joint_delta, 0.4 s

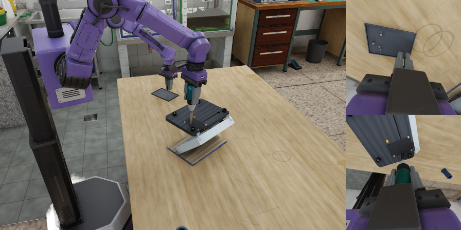R joints 159 13 -16 100 10 -72 -4, 460 -405 301, -9 -2 -100, 17 -98 0, 35. L joints 107 0 22 62 -12 -58 64, 607 128 69, 0 0 -100, 39 -92 0, 7. Torso joints 763. Base. Camera 7 -1210 827, 35 76 -55, 90 -43 -1

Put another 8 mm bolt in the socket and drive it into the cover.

R495501500505496512497465 L500500500500500500500501 B500500500
